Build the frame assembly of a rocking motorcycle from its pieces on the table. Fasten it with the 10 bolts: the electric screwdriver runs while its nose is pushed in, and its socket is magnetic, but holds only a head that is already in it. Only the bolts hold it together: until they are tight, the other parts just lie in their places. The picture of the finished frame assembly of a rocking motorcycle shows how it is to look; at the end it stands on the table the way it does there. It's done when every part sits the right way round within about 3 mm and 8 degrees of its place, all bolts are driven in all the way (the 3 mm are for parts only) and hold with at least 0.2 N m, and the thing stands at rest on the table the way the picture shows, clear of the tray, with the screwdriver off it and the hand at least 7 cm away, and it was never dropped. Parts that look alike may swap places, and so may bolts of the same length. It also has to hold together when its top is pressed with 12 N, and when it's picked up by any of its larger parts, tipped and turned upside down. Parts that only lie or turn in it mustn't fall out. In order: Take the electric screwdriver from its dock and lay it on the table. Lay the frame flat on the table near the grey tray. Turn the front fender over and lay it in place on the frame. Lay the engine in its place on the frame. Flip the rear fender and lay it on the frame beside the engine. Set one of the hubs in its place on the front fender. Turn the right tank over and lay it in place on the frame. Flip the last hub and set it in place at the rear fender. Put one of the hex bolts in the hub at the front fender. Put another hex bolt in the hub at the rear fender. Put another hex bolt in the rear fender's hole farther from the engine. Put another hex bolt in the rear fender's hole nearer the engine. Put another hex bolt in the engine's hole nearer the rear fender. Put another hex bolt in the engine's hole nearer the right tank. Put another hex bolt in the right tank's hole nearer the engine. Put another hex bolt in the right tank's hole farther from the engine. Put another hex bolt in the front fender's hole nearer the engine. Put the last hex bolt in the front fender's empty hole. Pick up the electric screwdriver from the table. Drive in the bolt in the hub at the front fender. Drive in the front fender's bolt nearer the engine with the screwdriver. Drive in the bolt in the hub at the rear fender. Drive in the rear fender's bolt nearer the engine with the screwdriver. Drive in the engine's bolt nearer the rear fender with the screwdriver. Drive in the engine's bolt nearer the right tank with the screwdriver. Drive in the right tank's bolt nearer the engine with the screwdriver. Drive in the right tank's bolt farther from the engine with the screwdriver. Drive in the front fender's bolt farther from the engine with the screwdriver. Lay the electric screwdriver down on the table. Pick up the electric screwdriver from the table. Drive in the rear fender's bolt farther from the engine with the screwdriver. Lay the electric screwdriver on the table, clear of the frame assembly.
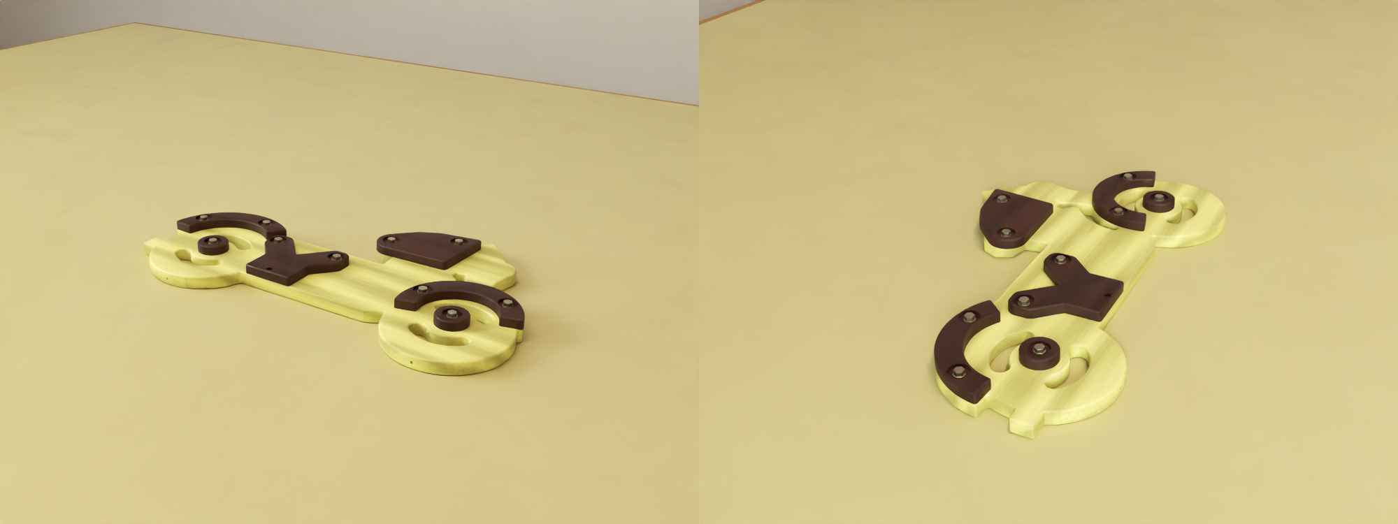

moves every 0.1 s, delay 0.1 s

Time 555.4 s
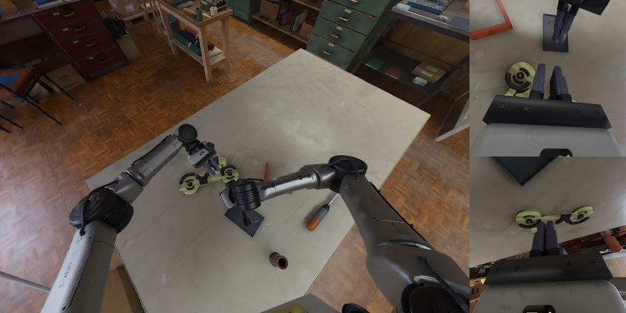C562 R493656292470590531419493442002e589619296 L483648310558558443431499428013e416609266 E484562

R496494507507487496500 L512486480493502492500
R498497503504493498500 L511493484495501495500
R500499501 L510501487497501497500
L508504490
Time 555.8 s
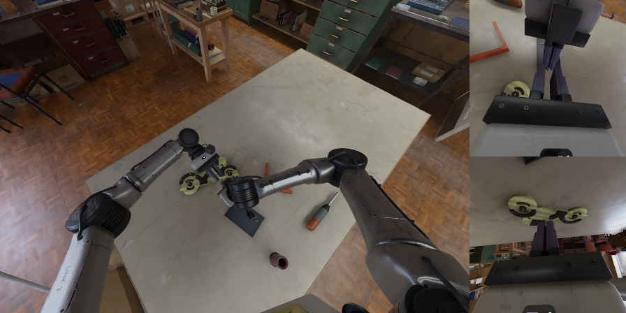C562 R491654294469589534430503429002e587614300 L488643302562548438429500430013e413611263 E484562

L506504493
L503503496
hold
hold
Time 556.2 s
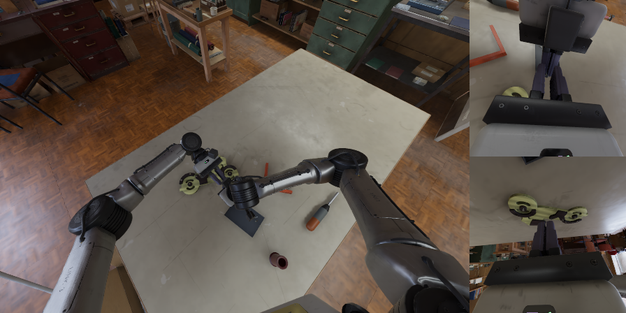C562 R491654294469589534430503429002e587614300 L490645299562547437429500430013e414613262 E484562

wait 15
L501500500
L502501499
L503502497501500500500
L503502495
L503502495
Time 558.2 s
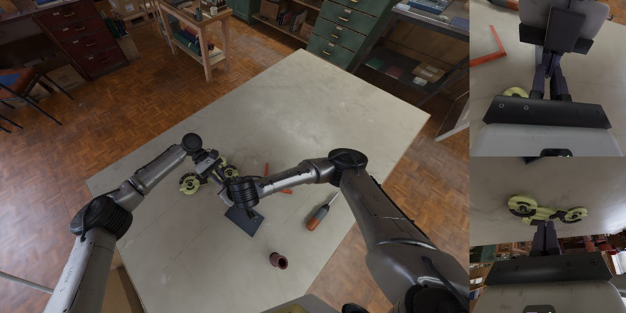C562 R492654294469589534430503429002e587614300 L491645298562547437429500430013e414614261 E484562

L503502496
L503502497501500500500
hold
hold
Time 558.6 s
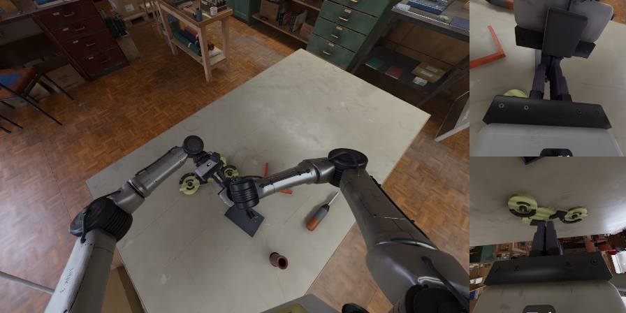C562 R492654294469589534430503429002e587614300 L492646297562548438429501430013e413615261 E484562

L500500500500500500487
hold
hold
hold
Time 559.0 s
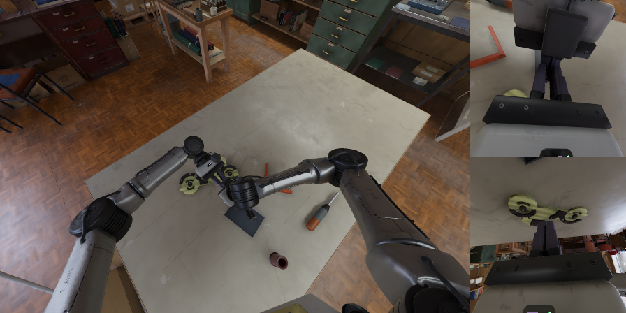C562 R491654294469589534430503429002e587614300 L492646297562548438429501430008e413615261 E484562

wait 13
R500500500500500500514
R500500500500500500508
hold
hold
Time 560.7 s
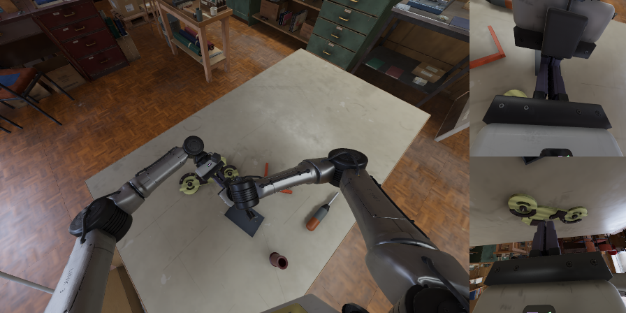C562 R492654294469589534430503429005e587614300 L492646296562548438429501430006e413615261 E484562

hold
R502497498
R505492495500500500505
R511491490502495495500 L500501503500499501500
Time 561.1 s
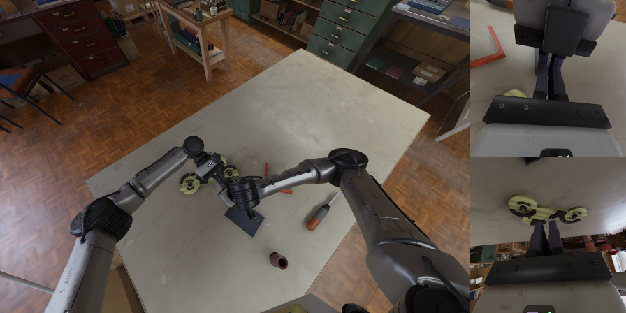C562 R492653293469589534430503429009e588614300 L492646297562548438429501430006e413615261 E484562

R519495486504489488511 L498504508501497504500
R523503485506483481500e496485509 L496509517503493509500
R524512487506478476506 L494514527504489513500
R523517488504475474500 L492518536505485517500e503486510
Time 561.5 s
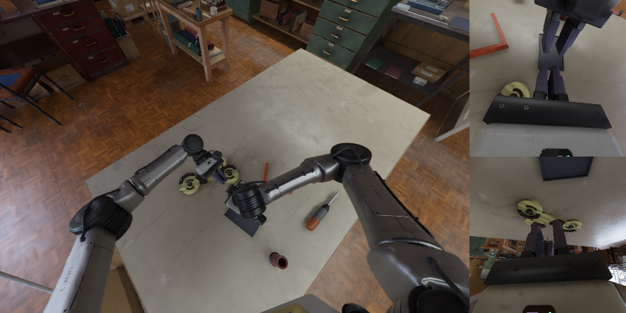C562 R500653288480591536447521418024e587610302 L491649302561555443434497425006e414614262 E484562

R524519487502475473503 L490521540507481519500
R524518487500475473500 L489522543508479519500
R523518487498475473500 L489522544508478519500
R524519488497475473500 L489521545508478518500e513488511
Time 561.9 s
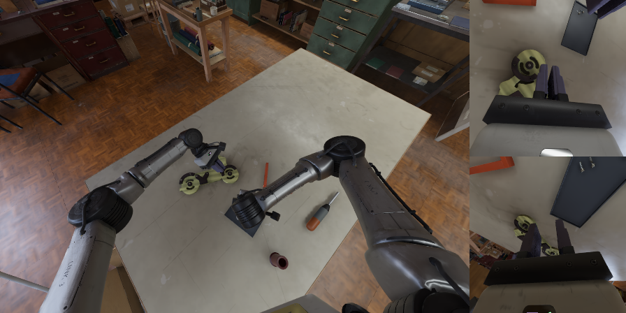C562 R511661282503594535492535407029e582606305 L487657319556575466459490409006e416608266 E484562

R524518488497475473500 L489521545509478517500
R524518488494475473500 L490520541508479514500
R523519487491476473504e479498503 L493519534508482511500
R519519488491480477500 L496518523506487507500
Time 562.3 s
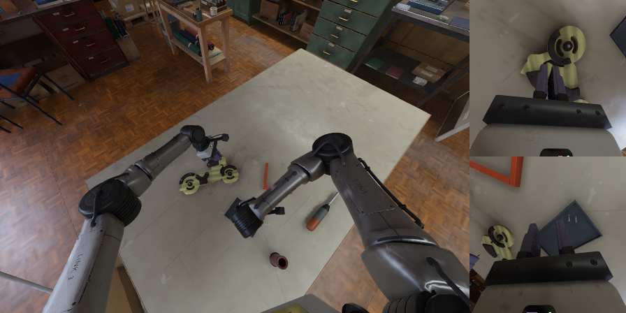C562 R523669277527590534539522411029e575605307 L482666337544589491490495401006e423605270 E484562

R514519490492484481500 L497517513504492504500
R509519493494490488500 L498515505502496502500
R504517497497496495500 L499512501
R501511500499499499497 L500508500
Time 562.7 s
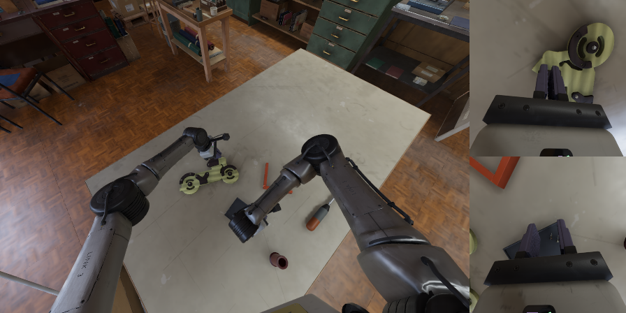C562 R529677273542585532559501420033e568606306 L481673342540592500501499400006e427607271 E484562

hold
R499501500
L500500500
hold
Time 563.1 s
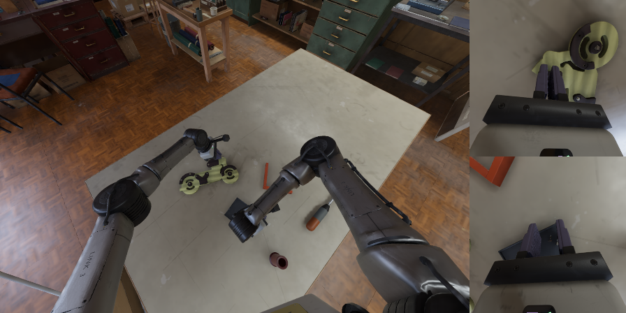C562 R529679273542585532560501420030e568608306 L481675342540592500501500400006e428608271 E484562

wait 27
R500500500500500500481 L500501500
L500502501
L500503502
L501503501
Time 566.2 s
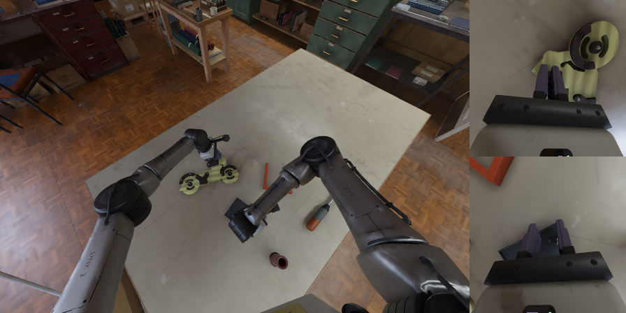C562 R529679273542585532560501420030e568608306 L481675342540592500501499400006e429608271 E484562

L500503501
R500502499
R500504499500499500500 L500502500
R500505499 L500503500
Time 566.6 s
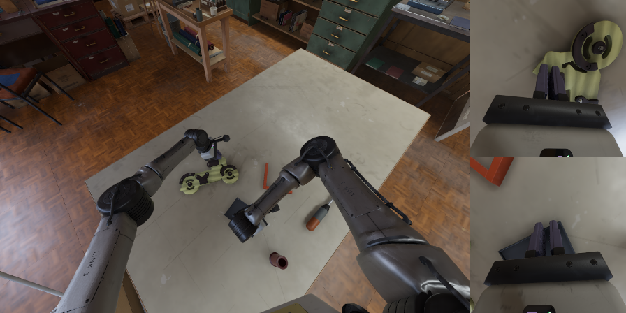C562 R529680273542585532560501420011e568608306 L481676343540592500501499400006e430608271 E484562

R500505500500499500500
R500505500
R500503501
hold
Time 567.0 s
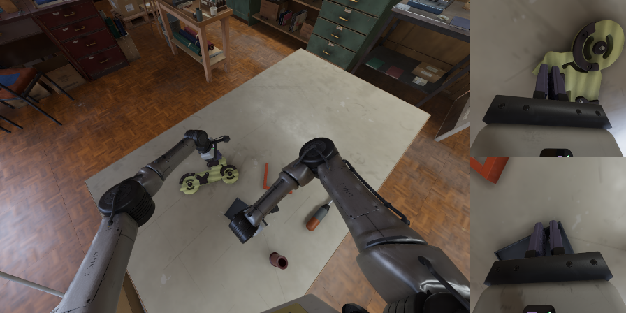C562 R529681273541585533561501421011e567609305 L481677343540592500501499400006e430609271 E484562

R500502500 L500500500
hold
hold
hold
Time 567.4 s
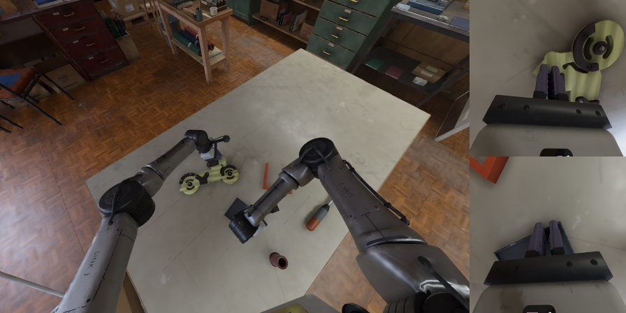C562 R529682273541585532561501421011e567609305 L481677343540592500501499400006e431609271 E484562

R500502500500500500489
L500501499
hold
L500502499
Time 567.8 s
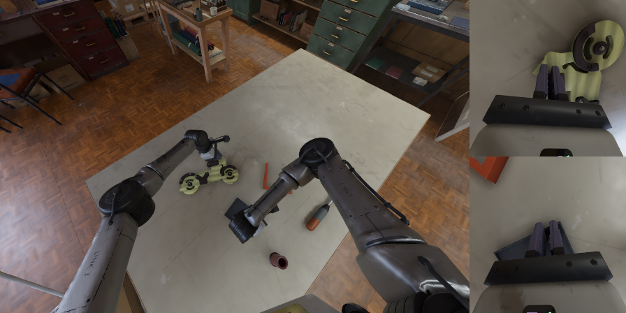C562 R529681273542585532561501421011e567609305 L481677343540592500501499400006e430609271 E484562

hold
L500501501
L500501501
hold
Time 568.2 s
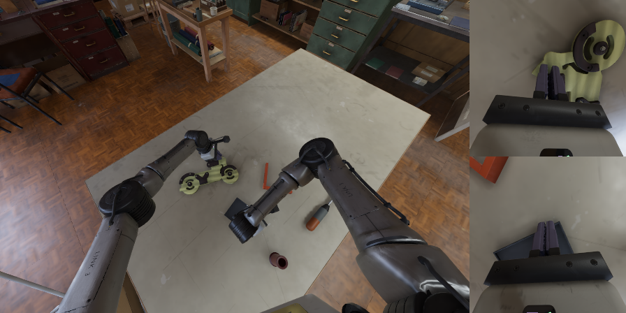C562 R529681273542585532561500421002e567609305 L481678343540592500501499400006e431609271 E484562

hold
hold
hold
hold
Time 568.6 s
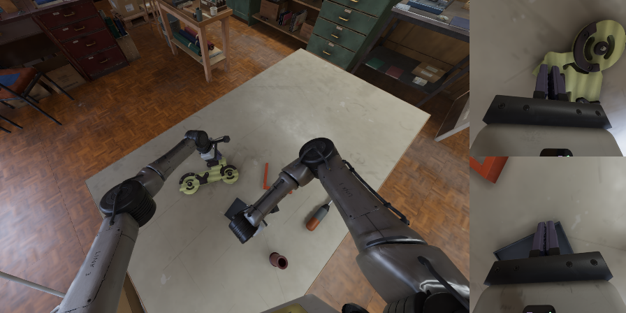C562 R529681273542585532561500421002e567609305 L481678343540592500501499400006e431609271 E484562

hold
hold
hold
hold
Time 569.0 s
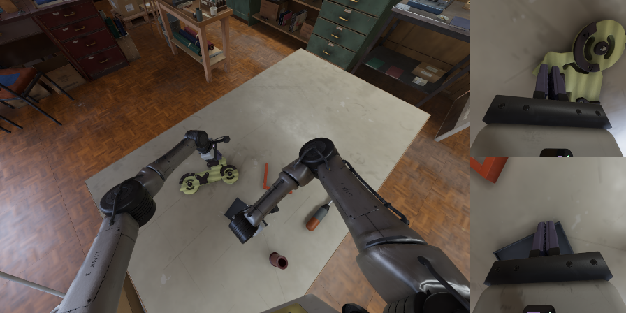C562 R529681273542585532561500421002e567609305 L481678343540592500501499400006e431609271 E484562

hold
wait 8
L500500500500500500514
L500500500500500500507
hold
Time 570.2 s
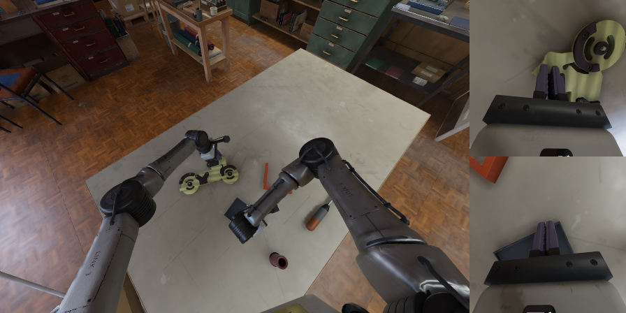C562 R529681273542585532561500421002e567609305 L481678343540592500501499400006e431609271 E484562

hold
hold
hold
R499500501 L499498500
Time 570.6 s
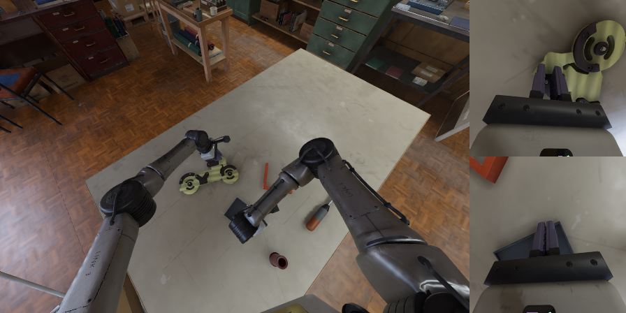C562 R529681273541585532561501421002e567609305 L482678343540592500501499400013e431609271 E484562

R499497501 L499493500
R499492501 L496484498e486489501
R500486501 L491475494500500500504
R497484503497500503500 L481473487500500500505
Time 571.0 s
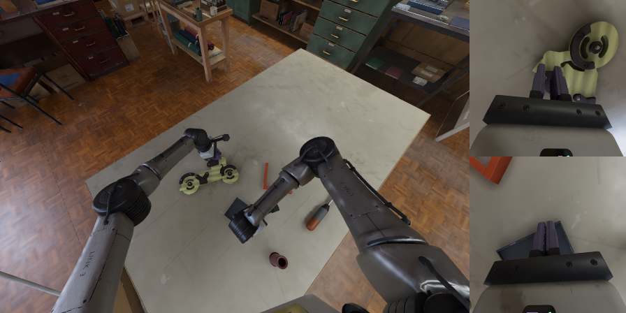C562 R529679273541585533561501421002e567608306 L481673342539592500501500400013e428607271 E484562

R491484506492499507500 L470478478
R485486510488499512500 L464484472499500500506
R480489513484498515500 L463485470e451489477
R478490516483498517500 L463484470500500500503
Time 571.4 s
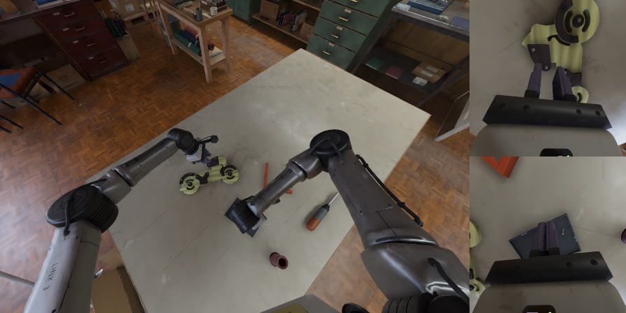C562 R524673276530593521562498421002e573602308 L468664333539592500501499400022e410602265 E484562

R477490517483498519500 L461485469
R477489516483498519500 L461485469
R478490516483497519500 L462485469
R478490517483497519500 L462485470499500499504e466486468
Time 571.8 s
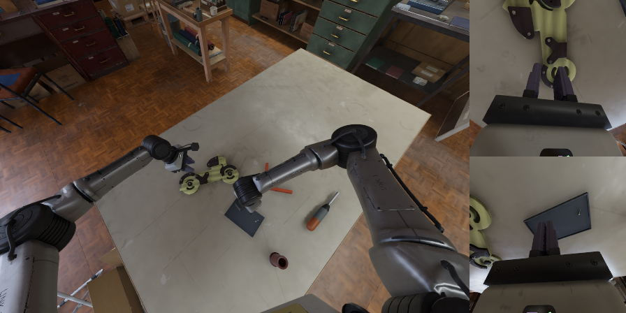C562 R514668283503600497565495424002e585597308 L452657320539592501501500400025e391597254 E484562

R478489517483498520500 L461485470
R477488516484498520500 L461486471
R477488516484498519500 L462486470
R477487516484498519500 L462485470
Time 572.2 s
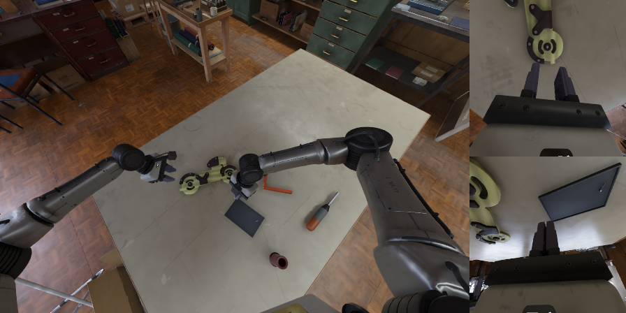C562 R503662291473591470570497428002e593597306 L434650305540592500501499400029e374591235 E484562

R477486516485498520500 L462484470
R480488514487499518500 L464485472
R484490512490499515500 L468487475e484486468
R488492509492499511500e497509498 L474490480
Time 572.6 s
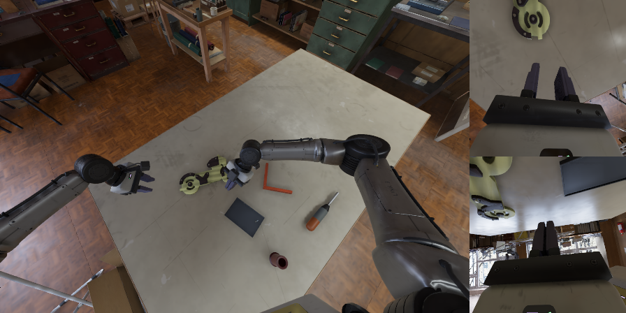C562 R494657297452574453571502430002e593603303 L418644294540592500502499400029e365586220 E484562

R492495506495500507500 L482493487
R495497504497500504500 L493496493501502500500
L503499498503505500500
L513500501508511500500
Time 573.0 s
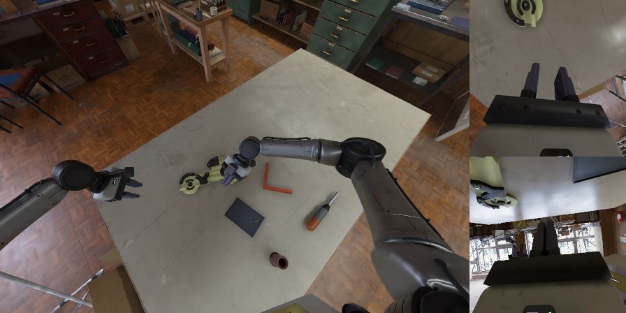C562 R492655299447568449571503430002e592605303 L414641290540592500499501400029e363584215 E484562

L523499503513518500500
L530499503518523500500
L534499503521527500500
L536500503522528502500
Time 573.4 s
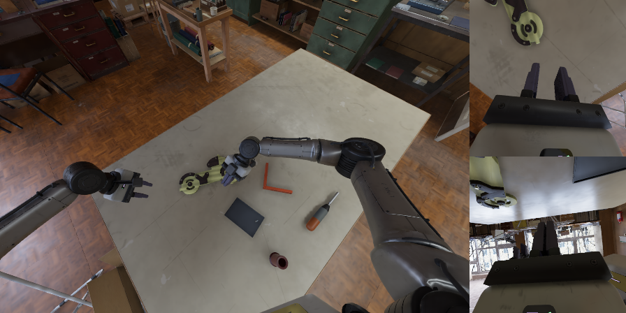C562 R492655299447568449572503430002e592605303 L424641291541591508472521406029e364585216 E484562

L537500504522528504500
L538500504522528505500e506505514
L537499503522527505500
L536499503522527506500
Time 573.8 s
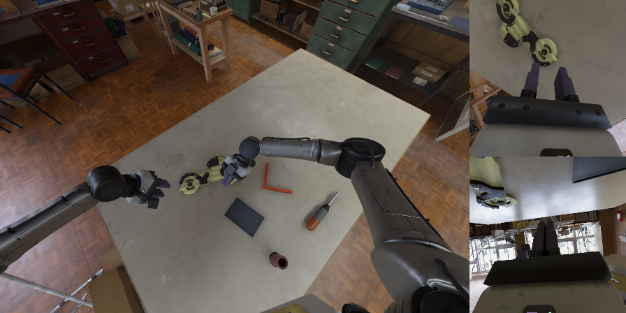C562 R492655299447568449572503430002e592605303 L442641292542588522433546443029e367589222 E484562

L536500503522527507500
L538500504523527507500
L538500504523527507500
L537500503523526508500
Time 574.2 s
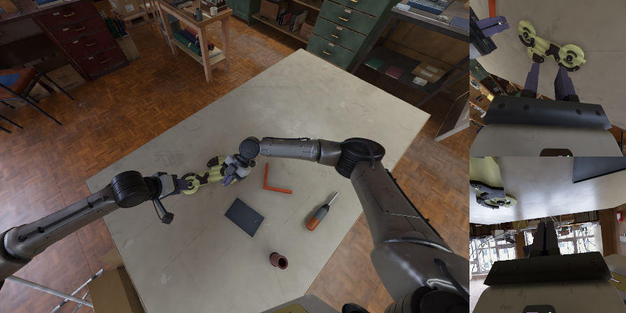C562 R492655299447568449572503430002e592605303 L458641293544583533413549491029e372593230 E484562

L537500502523526508500
L537499503522526509500
L537499503523525511500
L536499504523523512500
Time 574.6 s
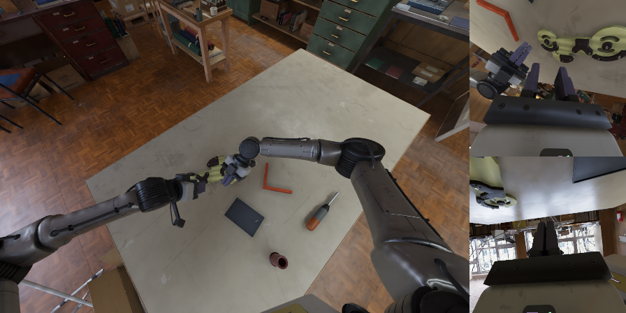C562 R492655298447568449572503430002e592605303 L472641294547578541413535534029e376596237 E484562

L536500504523522513500
L533502505520519512500
L527506506514514509500
L519509507509509505500
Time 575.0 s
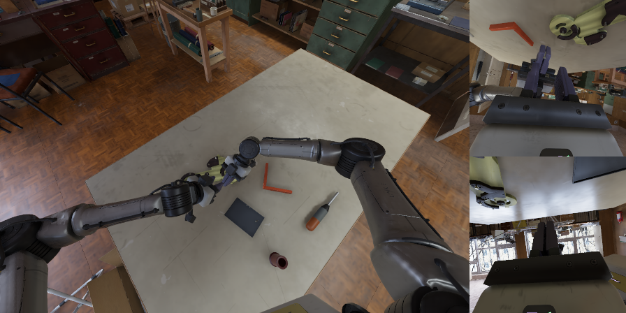C562 R492655299447568449572503430002e592605303 L486642296548572550425504566029e385599248 E484562

L512510508
L506508506
hold
hold
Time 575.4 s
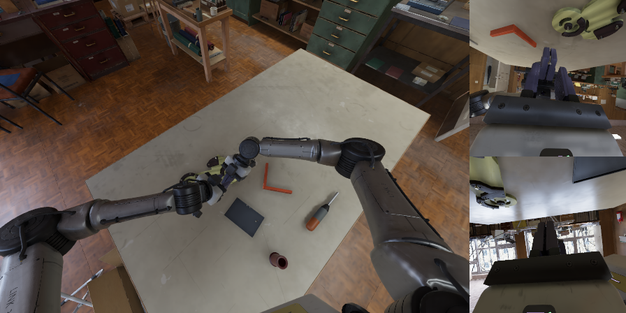C562 R492655299447568449572503430002e592605303 L491646299549570552428498570029e391601252 E484562

hold
hold
hold
hold
L500500500
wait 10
L500500500500500500492
L501501501500500501500
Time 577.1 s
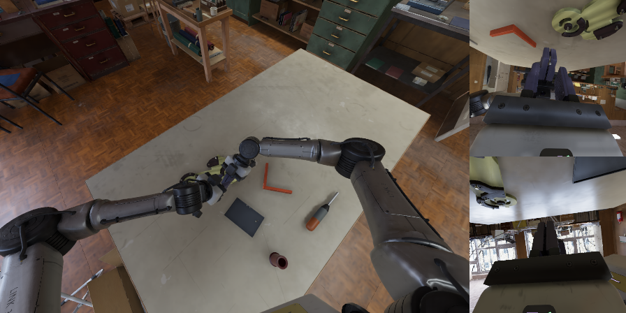C562 R492655299447568449572503430002e592605303 L491646299549571552428499570029e391601252 E484562

L503503503499500501483
L504504504499500501500
L504503503
L502502501
